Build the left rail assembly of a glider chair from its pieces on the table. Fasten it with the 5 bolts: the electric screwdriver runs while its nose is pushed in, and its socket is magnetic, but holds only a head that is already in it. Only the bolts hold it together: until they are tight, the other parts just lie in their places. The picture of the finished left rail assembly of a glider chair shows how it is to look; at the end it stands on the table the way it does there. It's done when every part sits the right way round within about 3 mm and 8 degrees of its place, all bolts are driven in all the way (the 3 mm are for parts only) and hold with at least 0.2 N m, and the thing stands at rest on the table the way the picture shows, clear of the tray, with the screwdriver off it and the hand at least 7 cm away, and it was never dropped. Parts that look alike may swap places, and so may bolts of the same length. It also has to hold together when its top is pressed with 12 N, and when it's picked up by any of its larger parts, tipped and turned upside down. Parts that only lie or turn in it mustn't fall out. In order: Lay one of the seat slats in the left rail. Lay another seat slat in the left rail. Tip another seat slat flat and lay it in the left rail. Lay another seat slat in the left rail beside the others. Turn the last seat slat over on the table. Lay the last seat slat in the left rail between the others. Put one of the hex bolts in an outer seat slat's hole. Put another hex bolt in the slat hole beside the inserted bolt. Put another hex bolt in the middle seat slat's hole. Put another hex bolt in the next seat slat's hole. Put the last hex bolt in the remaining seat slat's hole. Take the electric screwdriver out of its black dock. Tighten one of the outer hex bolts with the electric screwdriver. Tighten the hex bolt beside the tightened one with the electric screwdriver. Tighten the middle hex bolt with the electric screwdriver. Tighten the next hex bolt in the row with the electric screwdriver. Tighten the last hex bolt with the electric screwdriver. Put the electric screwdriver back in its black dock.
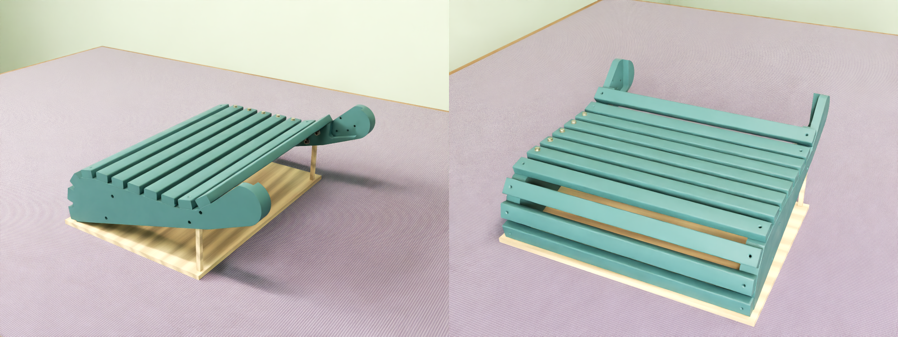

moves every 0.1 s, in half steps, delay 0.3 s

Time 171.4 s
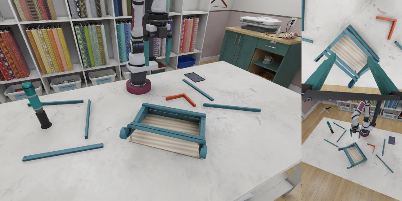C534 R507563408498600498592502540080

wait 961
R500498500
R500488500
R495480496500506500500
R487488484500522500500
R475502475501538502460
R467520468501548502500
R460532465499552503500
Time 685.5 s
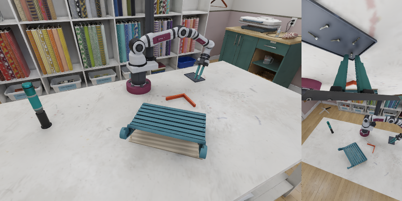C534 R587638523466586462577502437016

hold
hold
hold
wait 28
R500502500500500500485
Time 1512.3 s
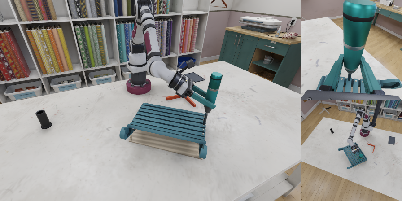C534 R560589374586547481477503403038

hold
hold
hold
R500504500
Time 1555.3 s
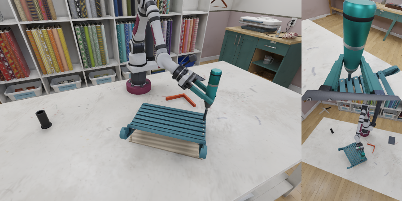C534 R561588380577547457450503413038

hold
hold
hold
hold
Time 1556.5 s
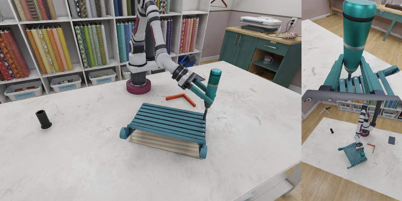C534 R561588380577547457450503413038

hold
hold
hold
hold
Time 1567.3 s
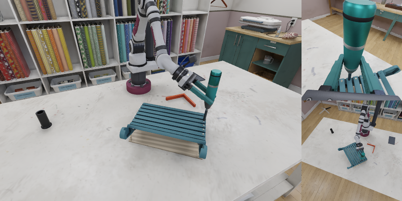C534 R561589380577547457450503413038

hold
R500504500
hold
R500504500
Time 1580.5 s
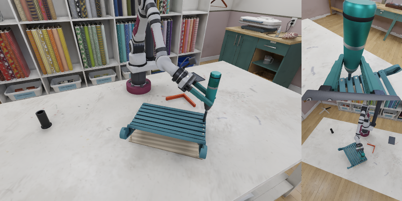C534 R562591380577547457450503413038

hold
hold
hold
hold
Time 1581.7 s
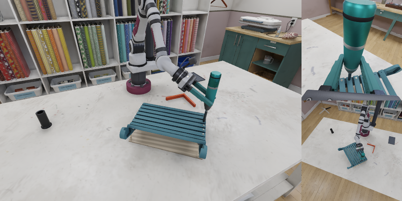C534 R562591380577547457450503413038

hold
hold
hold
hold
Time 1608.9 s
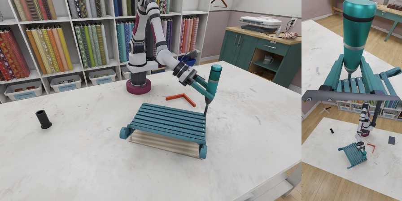C534 R563586384579547460453503412038

R504498503500470500500
R502498504500472500500
R502500504500476500500
R501500502499484498500
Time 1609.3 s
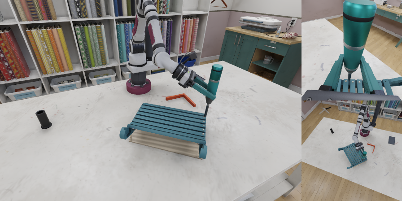C534 R564586384585547476471503404038

R500498500499492498500
hold
hold
hold
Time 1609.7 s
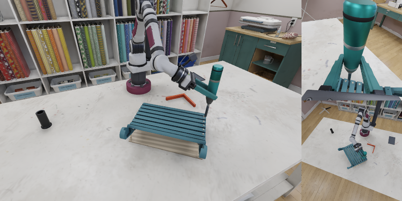C534 R564586385588547489486502401038

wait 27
R499498503
R499500510
R499502514
R498502513502500499500
R499504510
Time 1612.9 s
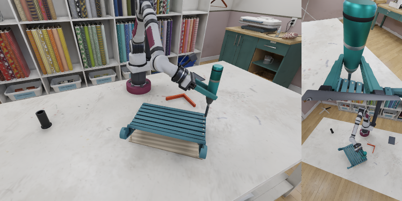C534 R564586385588547489487502401038

R498504505
R499502503
R498502501
R500502500
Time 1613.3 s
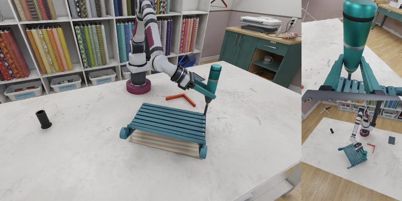C534 R564587388588547489487503401038

R500502500
hold
R500500500
hold
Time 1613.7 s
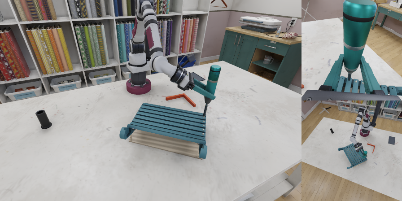C534 R564588388588547490487503401038

R500502500
hold
hold
hold
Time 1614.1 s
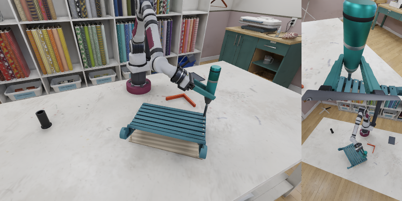C534 R564588388588547490487503401038

hold
hold
hold
hold
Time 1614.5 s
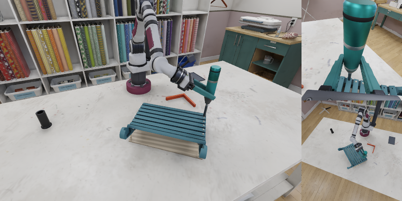C534 R564588388588547489487503401038

hold
hold
hold
hold
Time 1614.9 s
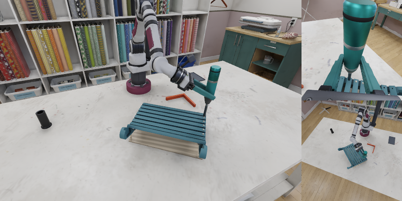C534 R564588388588547489487503401038

R500500500
hold
hold
hold
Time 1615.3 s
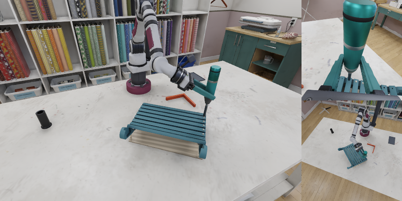C534 R564588388588547489487503401038

hold
hold
hold
hold
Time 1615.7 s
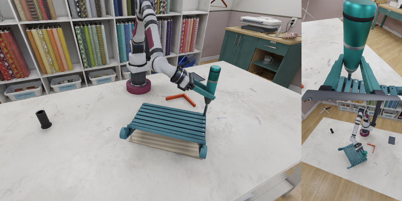C534 R564588388588547489487503401038

hold
hold
hold
hold
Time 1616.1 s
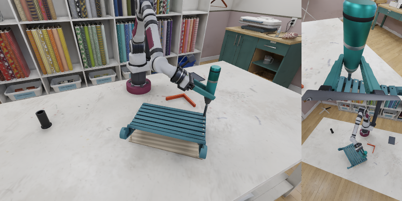C534 R564588388588547489487503401038

hold
hold
hold
hold
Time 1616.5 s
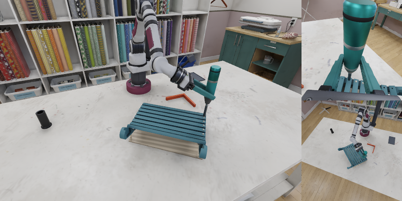C534 R564588388588547489487503401038

hold
hold
hold
hold
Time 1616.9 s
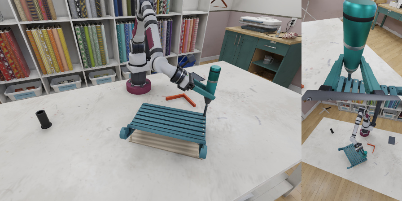C534 R564588388588547489487503401038

hold
hold
hold
hold
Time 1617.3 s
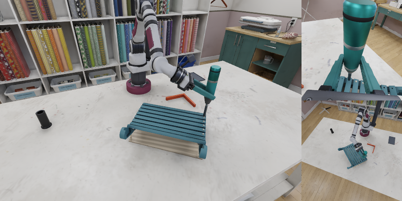C534 R564588388588547489487503401038

hold
hold
hold
hold
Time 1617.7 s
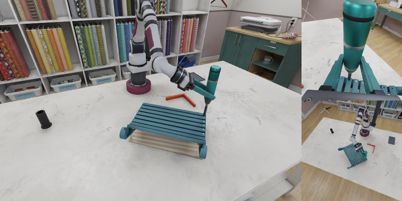C534 R564588388588547489487503401038

hold
hold
hold
hold
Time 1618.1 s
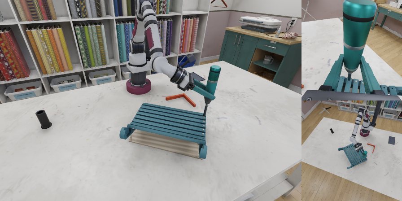C534 R564588388588547489487503401038

hold
hold
hold
hold
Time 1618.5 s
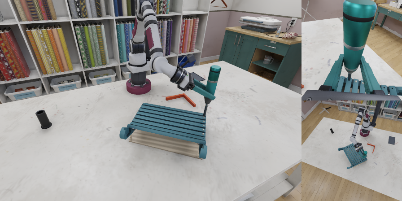C534 R564588388588547489487503401038

hold
hold
hold
hold
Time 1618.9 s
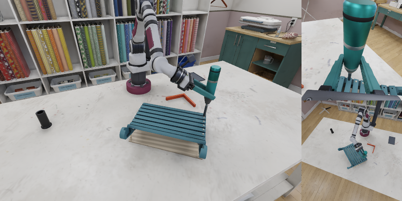C534 R564588388588547489487503401038

hold
hold
hold
hold
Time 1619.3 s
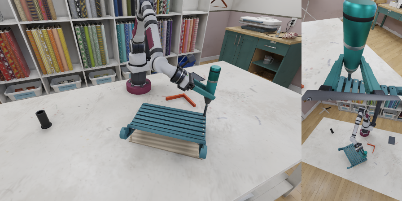C534 R564588388588547489487503401038

hold
hold
hold
hold
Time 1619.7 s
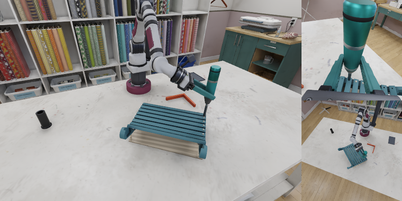C534 R564588388588547489487503401038

hold
hold
hold
hold
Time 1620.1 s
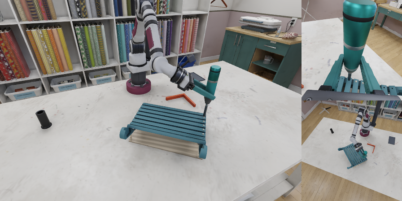C534 R564588388588547489487503401038

hold
hold
hold
hold
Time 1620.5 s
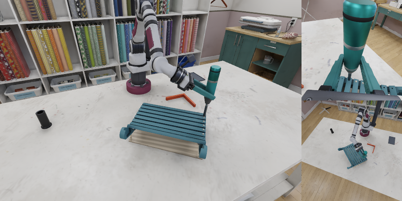C534 R564588388588547489487503401038

hold
hold
hold
hold
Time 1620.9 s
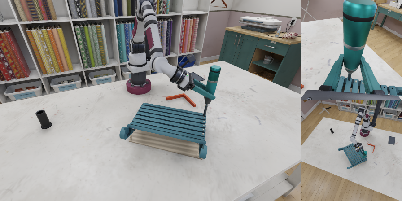C534 R564588388588547489487503401038

hold
hold
hold
hold
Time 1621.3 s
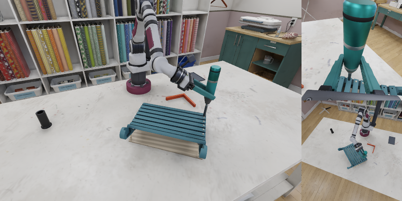C534 R564588388588547489487503401038

hold
hold
hold
hold
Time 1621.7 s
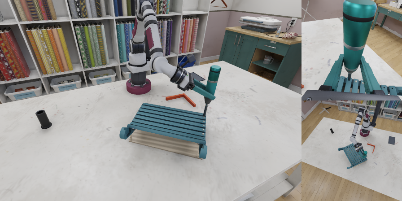C534 R564588388588547489487503401038

hold
hold
hold
hold
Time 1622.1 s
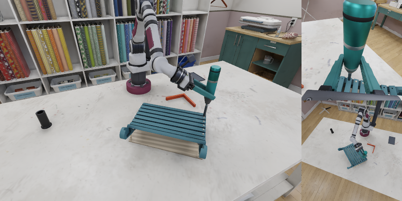C534 R564588388588547489487503401038

hold
hold
hold
hold
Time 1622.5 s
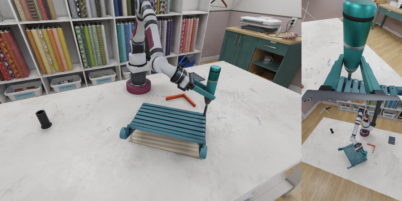C534 R564588388588547489487503401038

hold
hold
hold
hold
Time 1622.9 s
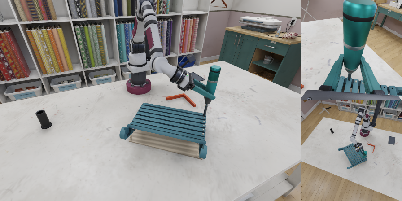C534 R564588388588547489487503401038

hold
hold
hold
hold
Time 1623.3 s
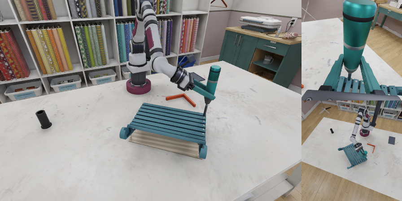C534 R564588388588547489487503401038

hold
hold
hold
hold
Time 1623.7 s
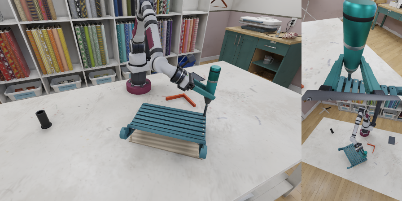C534 R564588388588547489487503401038

hold
hold
hold
hold
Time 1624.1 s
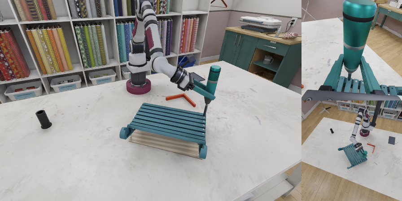C534 R564588388588547489487503401038

hold
hold
hold
hold
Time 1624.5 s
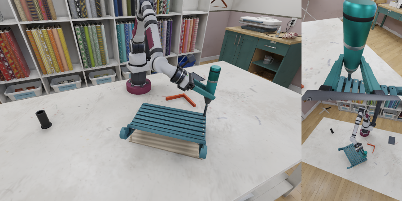C534 R564588388588547489487503401038

hold
hold
hold
hold
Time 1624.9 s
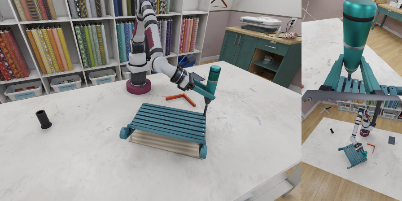C534 R564588388588547489487503401038

hold
hold
hold
hold
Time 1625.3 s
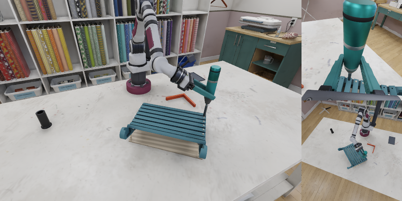C534 R564588388588547489487503401038

hold
hold
hold
hold
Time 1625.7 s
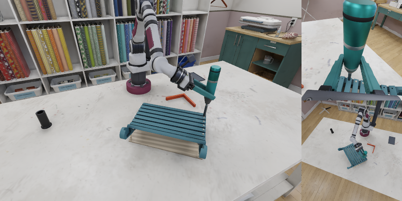C534 R564588388588547489487503401038

hold
hold
hold
hold
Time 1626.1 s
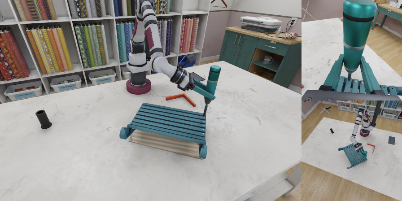C534 R564588388588547489487503401038

hold
hold
hold
hold
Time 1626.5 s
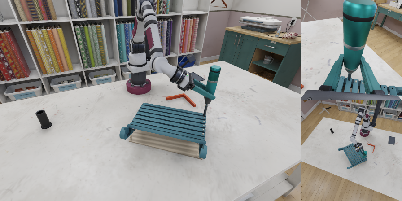C534 R564588388588547489487503401038

hold
hold
hold
hold
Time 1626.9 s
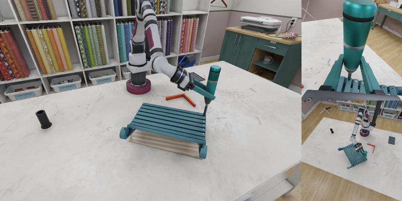C534 R564588388588547489487503401038

hold
hold
hold
hold
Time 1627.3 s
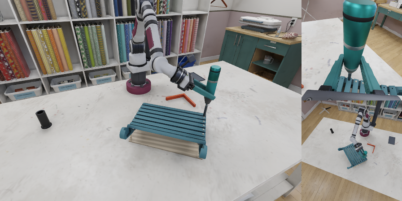C534 R564588388588547489487503401038

hold
hold
hold
hold
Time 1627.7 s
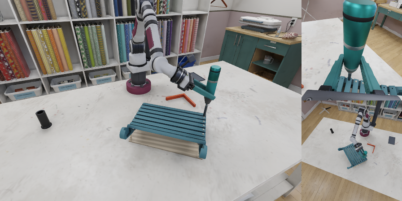C534 R564588388588547489487503401038

hold
hold
hold
hold
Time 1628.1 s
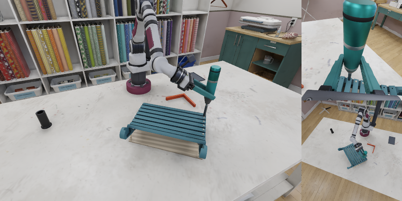C534 R564588388588547489487503401038

hold
hold
hold
hold
